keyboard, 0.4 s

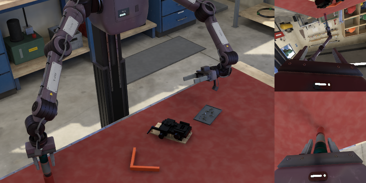R -434 1109 1141, 1 100 1, -96 1 -28, 52. L 218 1050 1647, -89 -3 -46, 44 -36 -82, 87. Base. Camera 1263, -3 56 83, 100 5 0

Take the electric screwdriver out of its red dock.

R> a1 f13 w1
